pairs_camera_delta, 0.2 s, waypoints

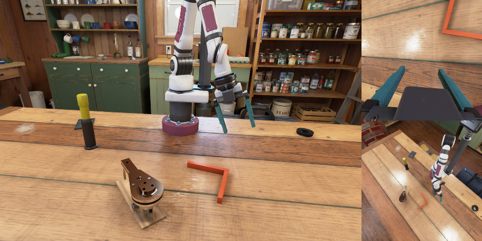R 192 19 672, 33 90 27, -91 23 34, 80. Camera 395, 1 -93 -38

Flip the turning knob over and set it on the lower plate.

position x=+47 y=-7 z=+26 rotation rx=-4.4 ry=-16.5 rz=-8.7
